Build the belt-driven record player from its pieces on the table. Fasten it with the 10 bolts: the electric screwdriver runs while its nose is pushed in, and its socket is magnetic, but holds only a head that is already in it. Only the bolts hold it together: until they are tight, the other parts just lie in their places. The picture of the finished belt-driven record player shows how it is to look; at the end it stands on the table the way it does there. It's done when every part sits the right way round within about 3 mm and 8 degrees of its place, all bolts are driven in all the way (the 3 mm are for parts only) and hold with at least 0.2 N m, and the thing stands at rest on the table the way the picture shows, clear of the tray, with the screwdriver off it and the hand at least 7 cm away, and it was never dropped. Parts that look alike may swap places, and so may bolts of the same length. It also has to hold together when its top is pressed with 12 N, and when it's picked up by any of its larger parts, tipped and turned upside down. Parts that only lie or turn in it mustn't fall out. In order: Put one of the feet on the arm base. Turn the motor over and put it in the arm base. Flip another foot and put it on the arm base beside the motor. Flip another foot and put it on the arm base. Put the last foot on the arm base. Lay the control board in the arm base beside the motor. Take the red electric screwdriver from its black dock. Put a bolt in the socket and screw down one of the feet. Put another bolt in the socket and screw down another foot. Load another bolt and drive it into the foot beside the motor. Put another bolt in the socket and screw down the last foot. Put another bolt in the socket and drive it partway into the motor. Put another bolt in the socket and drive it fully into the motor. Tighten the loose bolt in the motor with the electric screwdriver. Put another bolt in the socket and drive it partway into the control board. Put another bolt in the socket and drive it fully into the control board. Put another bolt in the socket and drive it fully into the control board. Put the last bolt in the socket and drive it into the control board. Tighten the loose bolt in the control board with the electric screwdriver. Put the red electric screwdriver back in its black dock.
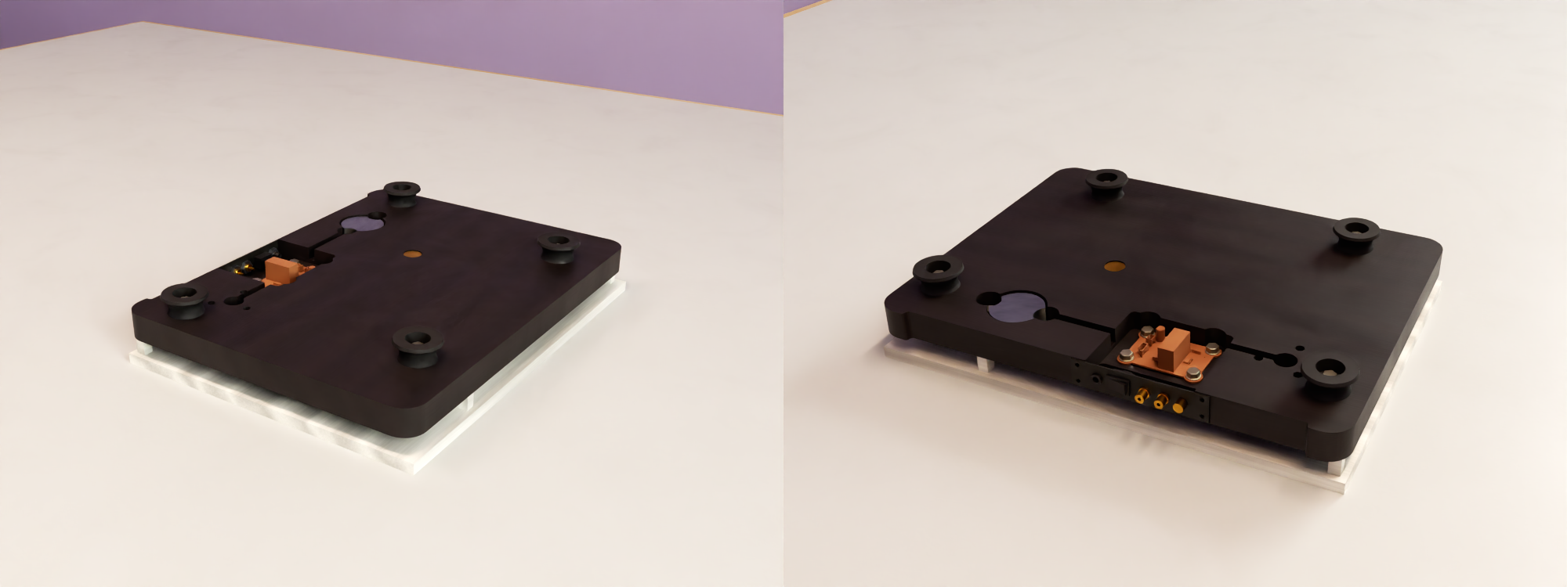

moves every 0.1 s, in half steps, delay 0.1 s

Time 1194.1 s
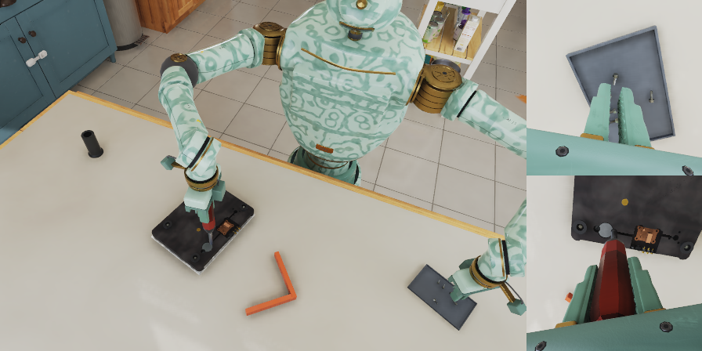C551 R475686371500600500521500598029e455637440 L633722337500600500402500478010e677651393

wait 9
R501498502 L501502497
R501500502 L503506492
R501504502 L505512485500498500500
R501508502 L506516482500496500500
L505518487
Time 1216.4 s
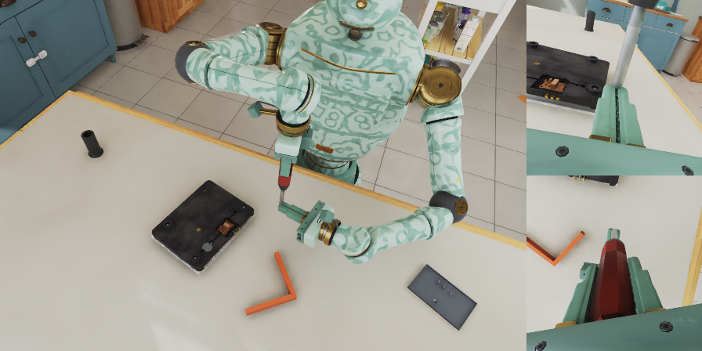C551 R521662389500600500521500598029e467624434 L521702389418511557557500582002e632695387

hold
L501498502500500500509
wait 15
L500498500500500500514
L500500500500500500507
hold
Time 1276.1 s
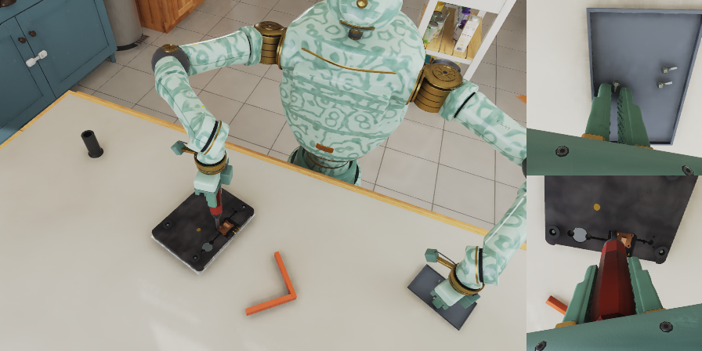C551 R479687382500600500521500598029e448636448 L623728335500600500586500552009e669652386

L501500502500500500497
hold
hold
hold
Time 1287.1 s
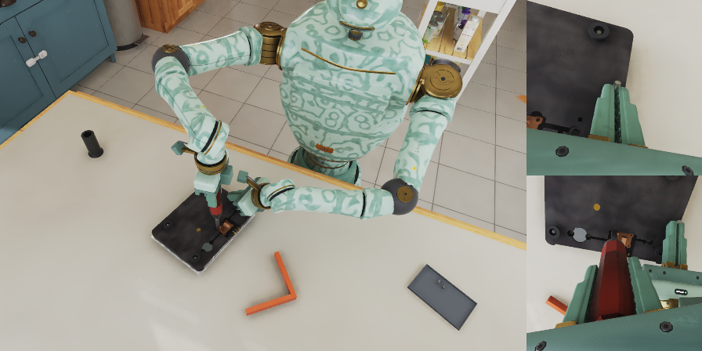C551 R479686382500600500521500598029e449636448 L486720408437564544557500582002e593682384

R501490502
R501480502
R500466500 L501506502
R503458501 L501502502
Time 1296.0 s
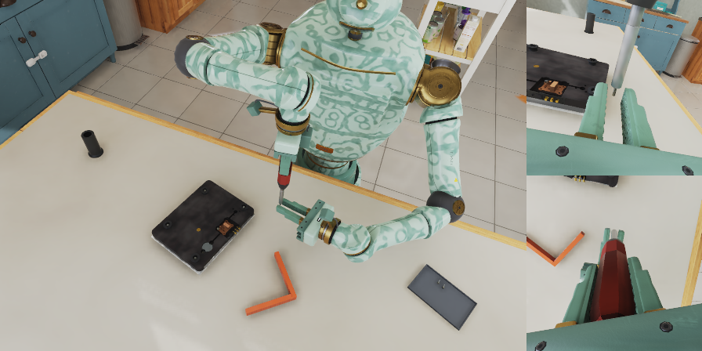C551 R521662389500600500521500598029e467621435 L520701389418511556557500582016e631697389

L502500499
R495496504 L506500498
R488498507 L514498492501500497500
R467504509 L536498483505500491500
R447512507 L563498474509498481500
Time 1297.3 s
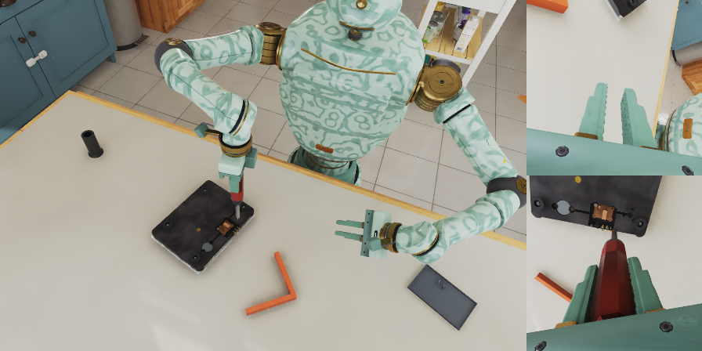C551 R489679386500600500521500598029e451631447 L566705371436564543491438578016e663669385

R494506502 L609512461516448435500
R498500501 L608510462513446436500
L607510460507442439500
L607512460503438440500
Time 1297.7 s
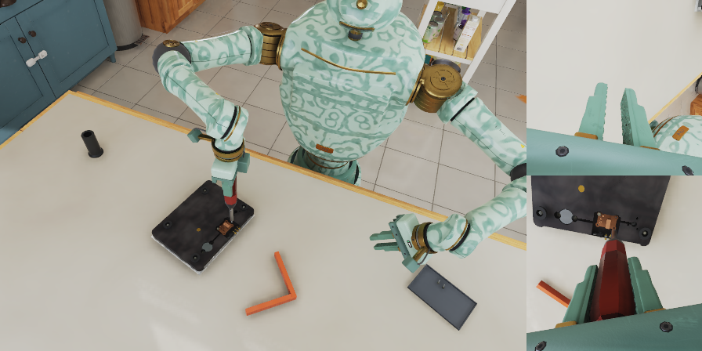C551 R488680386500600500521500598029e450632447 L587707364454583531441445560016e672659389

L609512459500436444500
L611512459496434448500
L610516463490432450500
L607522465486434456500
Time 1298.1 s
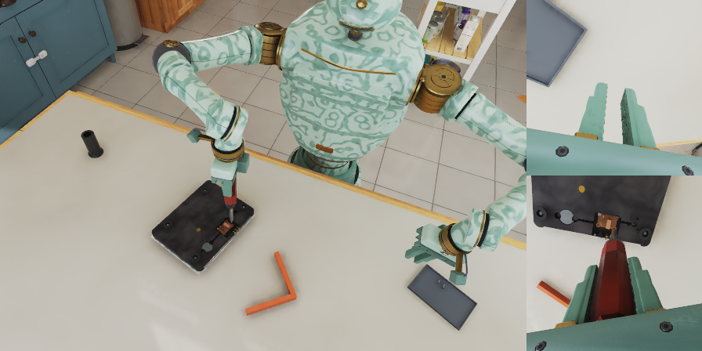C551 R488680386500600500521500598029e450632447 L613710354483598511403481515016e678655394

L592536471486448467500
L571548477488464477500
L542544487493482488500
L519532494498494494500
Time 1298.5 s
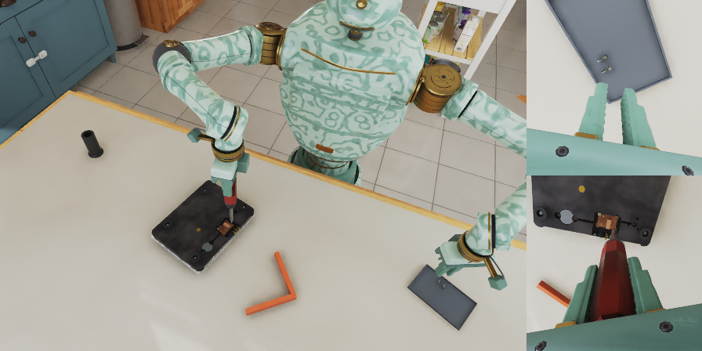C551 R488680386500600500521500598029e450632447 L628718349498600501401498488016e681655398

L506518500
L503508501
hold
hold
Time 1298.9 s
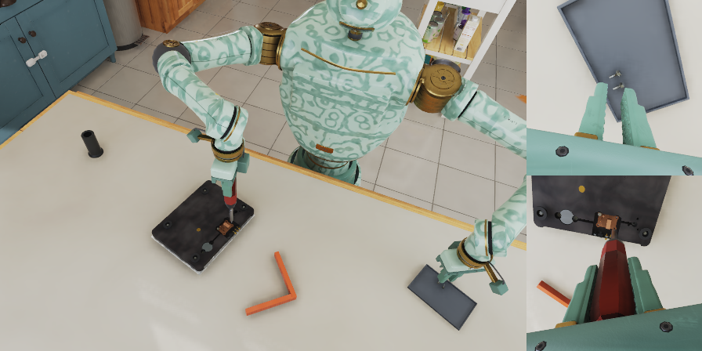C551 R488680386500600500521500598029e450632447 L629722348500600501401500487016e681656398

hold
hold
hold
hold
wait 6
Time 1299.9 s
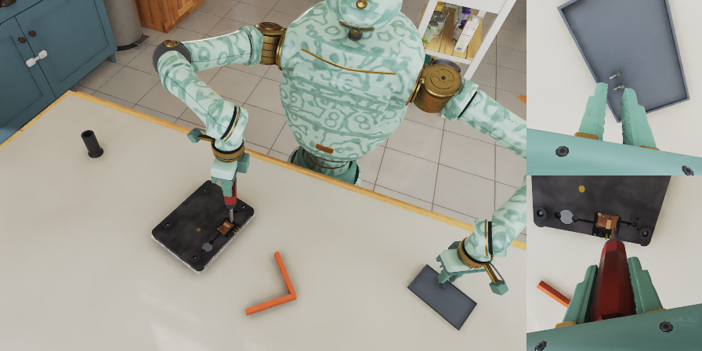C551 R488680386500600500521500598029e450632447 L629722348500600501401500487016e681656398

hold
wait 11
R501498502
R501500502
R501504502
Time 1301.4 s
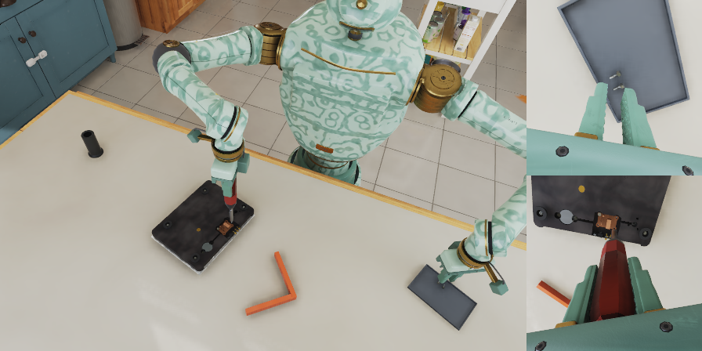C551 R488680386500600500521500598029e450632447 L629722348500600501401500487016e681656398

R502506499
R502506499
R503506501
R503506501
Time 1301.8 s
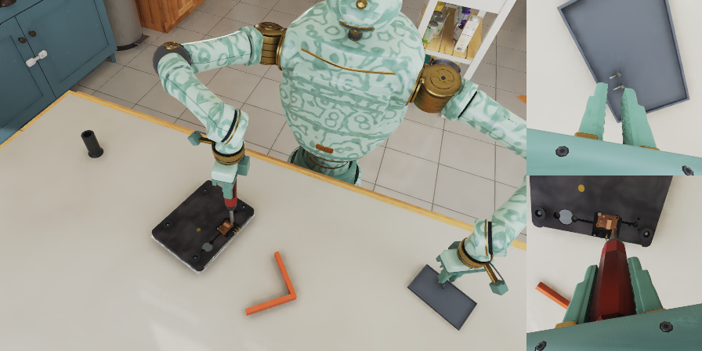C551 R488683385500600500521500598029e450634447 L629722348500600501401500487016e681656398

R501506502
R501506502
R500504504
R499504503
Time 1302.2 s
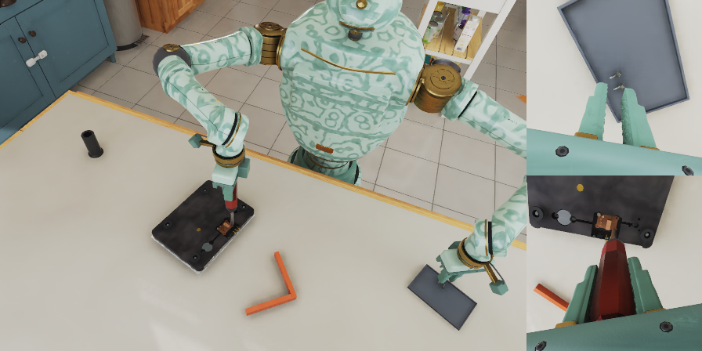C551 R488684385500600500521500598029e450635447 L629722348500600501401500487016e681656398

R499504503
R501504502
R501504502
R499504503
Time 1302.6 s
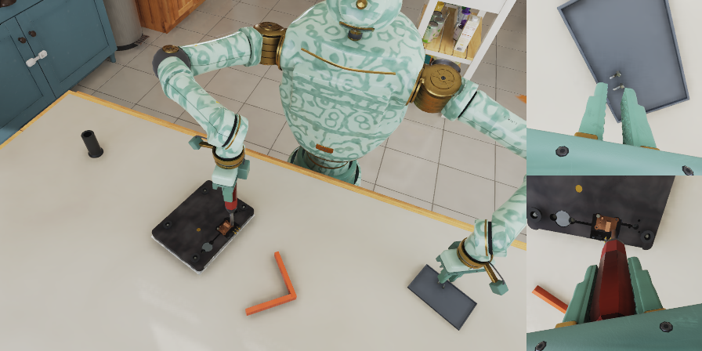C551 R488686386500600500521500598029e449636447 L629722348500600501401500487016e681656398

R499504503
R501496502
hold
hold
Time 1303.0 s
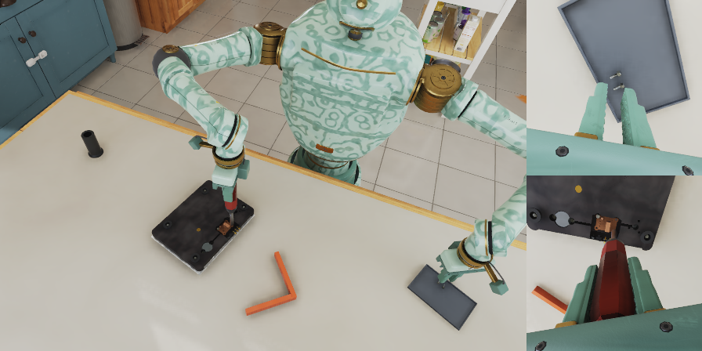C551 R488686386500600500521500598029e449636447 L629722348500600501401500487016e681656398

hold
hold
hold
hold
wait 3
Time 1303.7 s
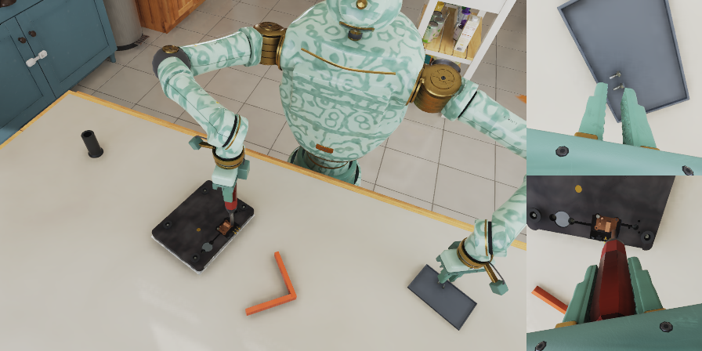C551 R488686386500600500521500598029e449636447 L629722348500600501401500487016e681656398

hold
R498498501
hold
R500498500
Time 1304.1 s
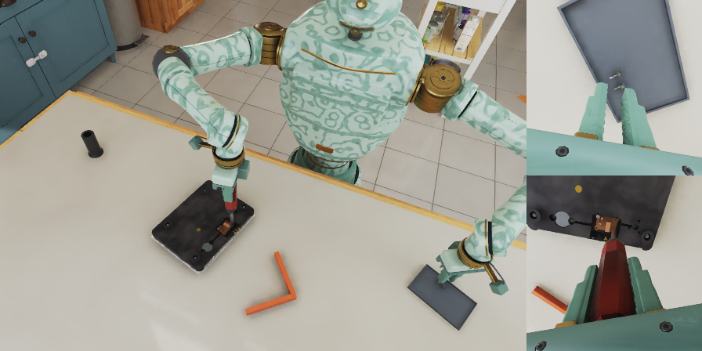C551 R488686386500600500521500598029e449636447 L629722348500600501401500487016e681656398

hold
R502498499
R503498501
R502498504
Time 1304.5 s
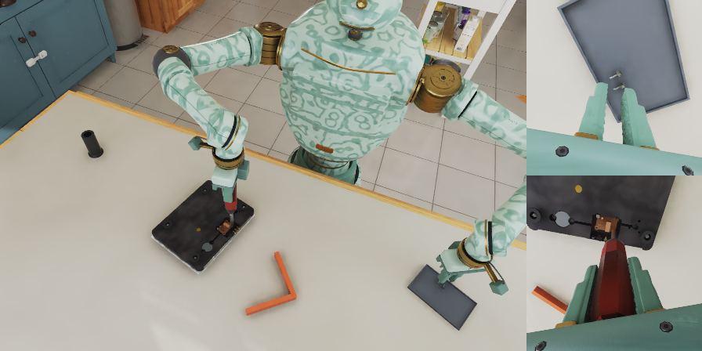C551 R488686386500600500521500598029e450636447 L629722348500600501401500487016e681656398

hold
R500498504
R499498503
R498498501
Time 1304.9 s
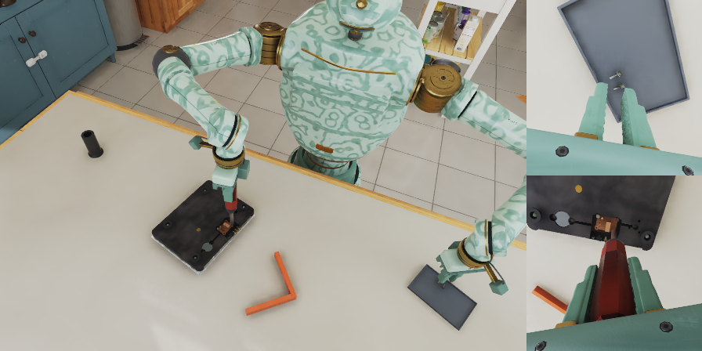C551 R488686386500600500521500598029e449636447 L629722348500600501401500487016e681656398

hold
hold
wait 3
R500498500
hold
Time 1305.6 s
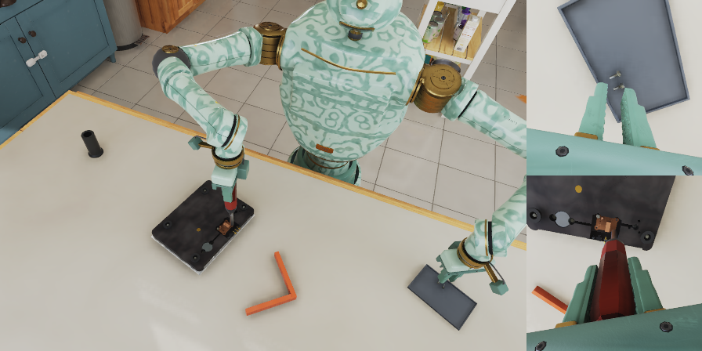C551 R488686386500600500521500598029e449636447 L629722348500600501401500487016e681656398

hold
hold
hold
hold
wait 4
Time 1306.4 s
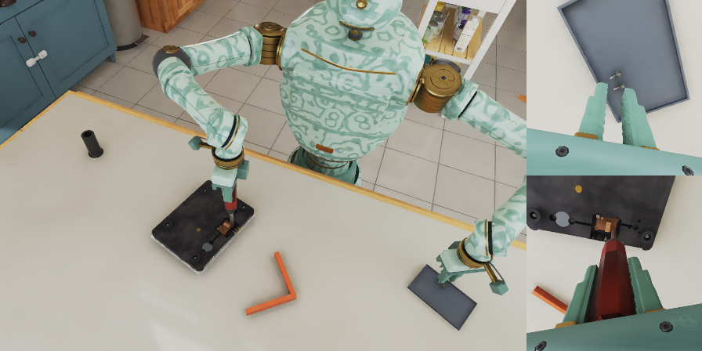C551 R488686386500600500521500598029e449636447 L629722348500600501401500487016e681656398

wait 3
L500500500
L500502496
L502508490
L502514484
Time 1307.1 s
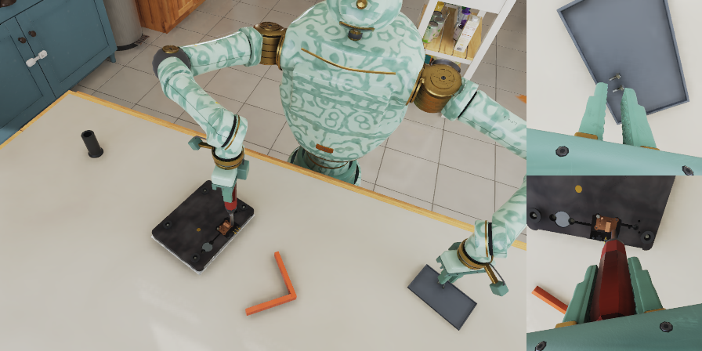C551 R488686386500600500521500598029e449636447 L629723347500600501401500487016e680656397

L501518482
L501520487500502500500
L501518493
L502512499
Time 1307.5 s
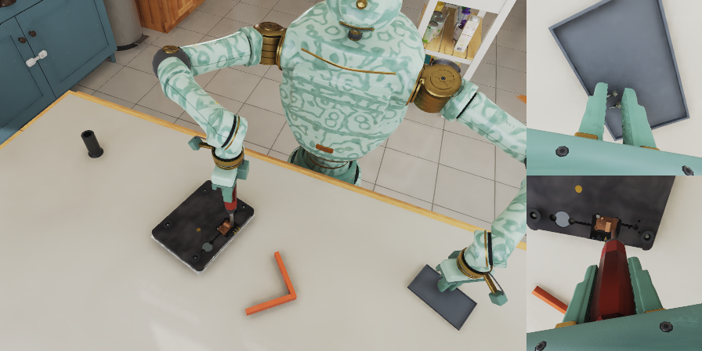C551 R488686386500600500521500598029e449636447 L629727344500600501401500488016e678658395

L501508502
L501504502
L503500501500500500497
L503500501500500500496
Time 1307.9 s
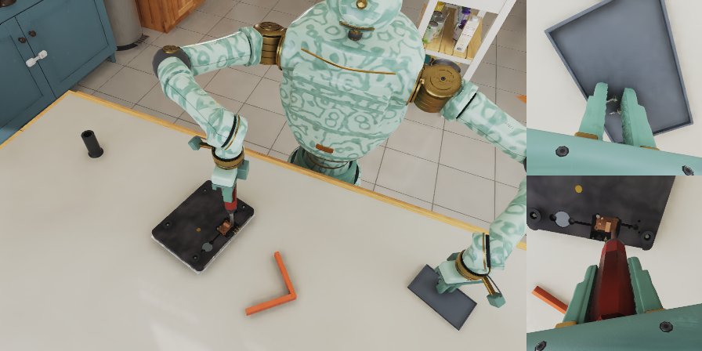C551 R488686386500600500521500598029e449636447 L630728344500600501401500488014e678658395

hold
L500498500500500500497
hold
L498498501500500500497
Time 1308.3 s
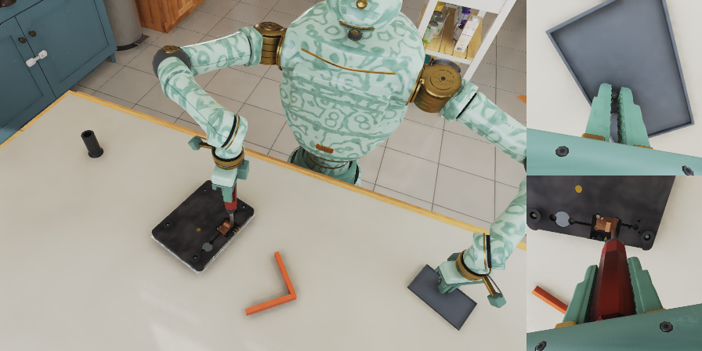C551 R488686386500600500521500598029e449636447 L630728344500600501401500488006e678658395

hold
L501500502
hold
L502498499
L502498495
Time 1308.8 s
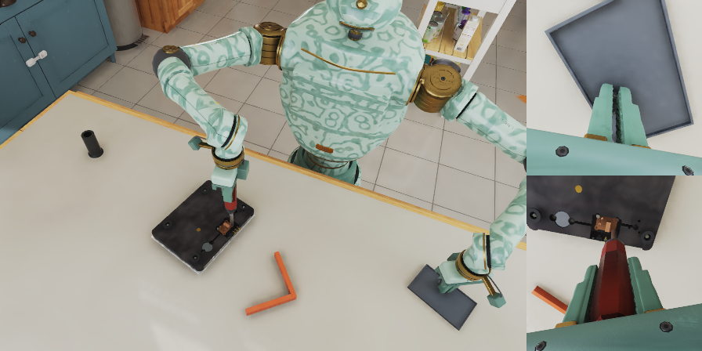C551 R488686386500600500521500598029e449636447 L630728344500600501401500488006e678658395

L502498490
L502498488
L502498488
L502498490
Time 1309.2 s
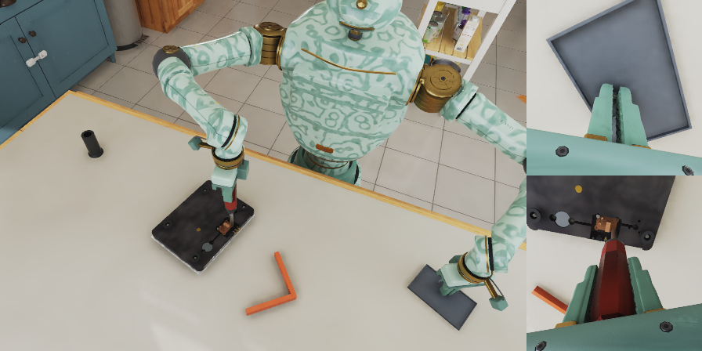C551 R488686386500600500521500598029e449636447 L630728342500600501401500488006e677659394

L503500492
L500500496498500501510
hold
hold
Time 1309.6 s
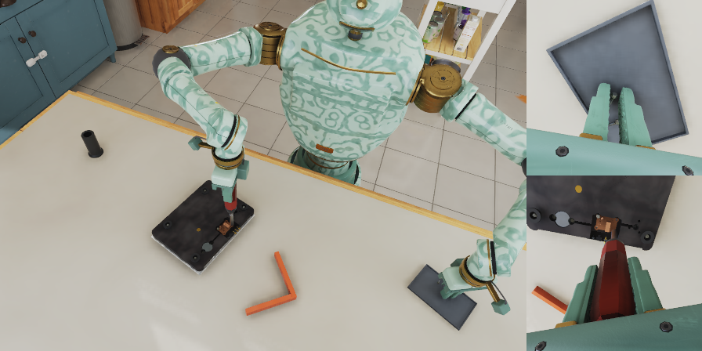C551 R488686386500600500521500598029e449636447 L630728340499600501401499488016e677659394

hold
L501496502
L501490502500502500500
L500482506500510500497
L502476514500530500500
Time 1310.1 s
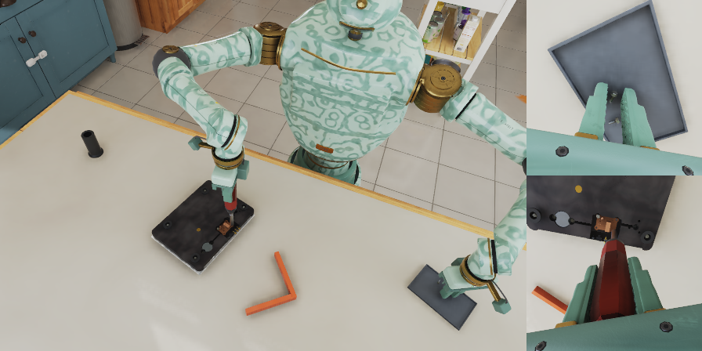C551 R488686386500600500521500598029e449636447 L630726341499600501400499491016e678658394

L501478519500540500500
L502484516500536500497
L503490512500526500500
L500494506500514500497
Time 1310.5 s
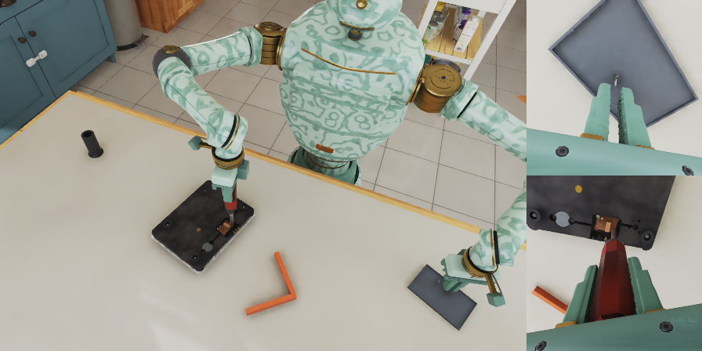C551 R488686386500600500521500598029e449636447 L631723344499600500401499517010e680656396

hold
L501498502500500500505
hold
hold
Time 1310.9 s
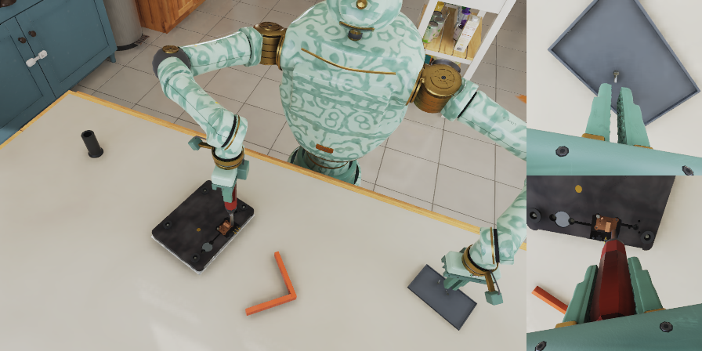C551 R488686386500600500521500598029e449636447 L631723344500600500402499519008e680656396

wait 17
R501502502
R498504501
R498506501
R498506501
hold
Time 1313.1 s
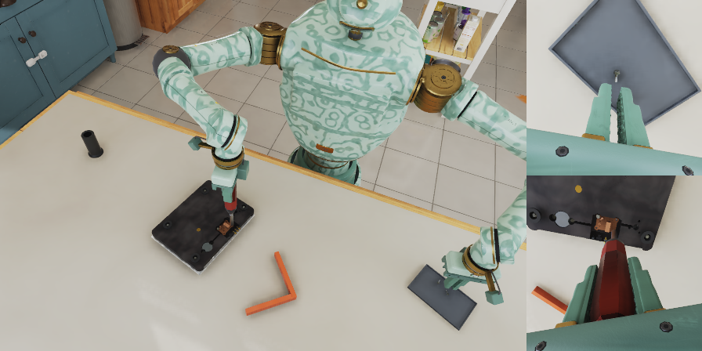C551 R488686386501600500521500598029e449636447 L631723344500600500402499519008e680656396

hold
hold
hold
hold
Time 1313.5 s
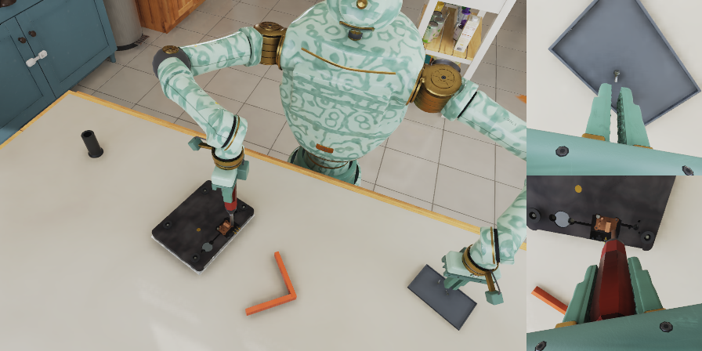C551 R488686386500600500521500598029e449636447 L631723344500600500402499519008e680656396

R500506500
L498500501500498500500
R498506501 L497506499500492500500
R498506501 L497512499500484500500
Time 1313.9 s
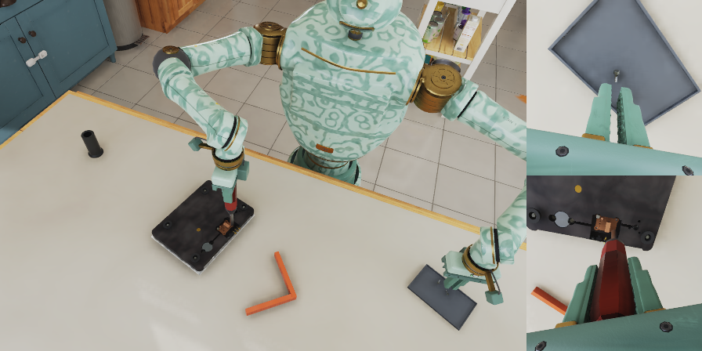C551 R488687386500600500521500598029e449636447 L631723344499600500401499516008e680656396

R498508501 L497518499500478500500
L497520499500478500500
L499518498500486500500
L500510500
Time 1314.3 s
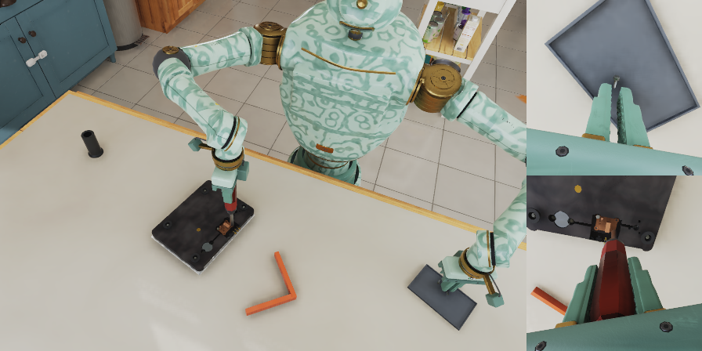C551 R488687386501600500521500598029e449636447 L630727344499600501400499502008e679658396

L498504501
R500508500 L498502501
L500502500
hold
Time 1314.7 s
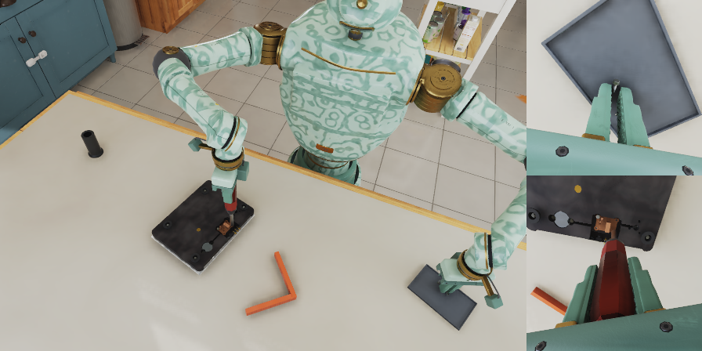C551 R488687386500600500521500598029e449636447 L630728344499600500400499502008e679658396

R498506501
L500498500500500500497
hold
R498508501
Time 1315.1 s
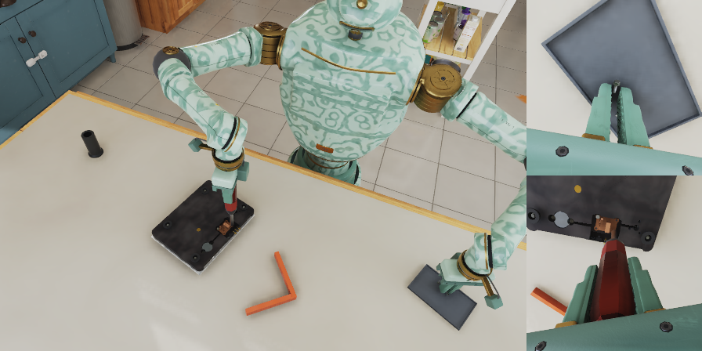C551 R488687386500600500521500598029e449637447 L630728344499600501400499502002e679658396

hold
hold
hold
hold
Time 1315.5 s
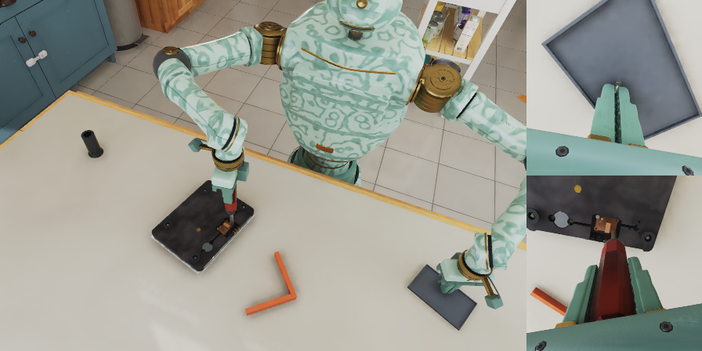C551 R488687386500600500521500598029e449637447 L630728344499600501400499502002e679658396

hold
R500508500
hold
hold
